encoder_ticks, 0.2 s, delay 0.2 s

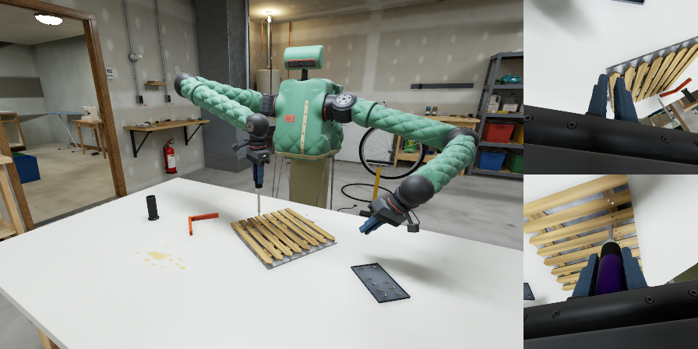R joints 104 20 -110 102 -80 72 -67, 719 71 216, -1 0 -100, -56 -83 0, 30. L joints 49 73 -60 98 -67 70 51, 704 478 98, 0 -59 -81, 60 -64 47, 10. Torso joints 671. Base. Camera 1536 539 539, -83 -46 -31, -48 88 0
3234,2276,792,3213,1140,2867,1280,30,2608,2879,1365,3157,1285,2845,2623,10,671,0,0,2048

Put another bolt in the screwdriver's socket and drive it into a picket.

3215,2291,778,3204,1120,2856,1261,19,2696,2828,1297,3099,1113,2902,3104,10,673,0,0,2048
